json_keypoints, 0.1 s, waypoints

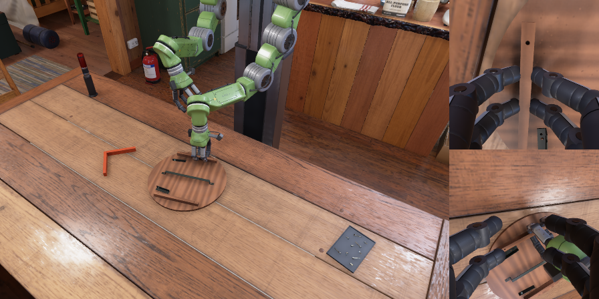R 440 -23 949, 0 39 -92, -1 92 39, 40, tips 18 -28 147, 18 28 146, -18 28 147, -18 -28 146. L 522 84 789, -1 0 -100, 94 33 -1, 5, tips 18 12 146, 18 -9 147, -18 -10 146, -18 11 146. Base. Camera 1262 704 1710, -61 -42 -68, -56 83 0
{"right": {"points": [440.9, -70.4, 1059.1, 440.8, -50.6, 937.0, 439.9, 4.4, 960.6], "thumb": [18.4, -28.0, 146.7], "index": [18.4, 27.9, 146.5], "middle": [-18.4, 28.1, 146.6], "ring": [-18.4, -28.0, 146.2]}, "left": {"points": [523.1, 84.1, 909.5, 533.7, 88.1, 789.4, 510.3, 80.0, 789.6], "thumb": [18.1, 11.7, 146.4], "index": [18.4, -9.2, 146.8], "middle": [-18.4, -9.8, 145.9], "ring": [-18.4, 11.2, 146.3]}, "base": [0.0, 0.0, 0.000]}

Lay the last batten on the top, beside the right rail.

{"right": {"points": [441.0, -70.3, 1059.1, 440.7, -50.5, 937.0, 440.1, 4.5, 960.6], "thumb": [18.4, -28.1, 146.6], "index": [18.4, 28.0, 146.4], "middle": [-18.4, 28.3, 146.5], "ring": [-18.4, -28.1, 146.2]}, "left": {"points": [523.8, 84.8, 906.8, 531.5, 87.5, 786.7, 512.6, 80.8, 787.0], "thumb": [18.1, -6.5, 137.7], "index": [18.4, 17.8, 131.9], "middle": [-18.4, 14.4, 133.3], "ring": [-18.4, -14.3, 133.0]}, "base": [0.4, -0.5, -0.001]}
